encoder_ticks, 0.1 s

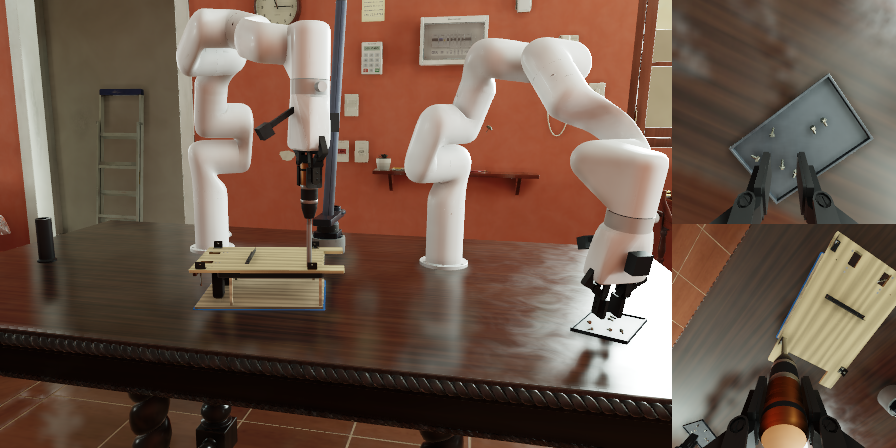R joints 36 21 11 83 -5 77 97, 470 78 273, 1 -1 -100, -75 -66 0, 34. L joints -43 27 6 110 -6 53 172, 456 639 52, -15 -7 -99, -43 90 0, 26. Camera 1505 368 386, -96 -22 -19, -22 97 1
2463,2285,2173,2991,1992,2922,3147,34,1561,2352,2117,3305,1979,2646,4006,26

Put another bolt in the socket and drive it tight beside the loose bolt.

2462,2284,2173,3002,1992,2911,3147,24,1561,2352,2117,3305,1979,2647,4006,26
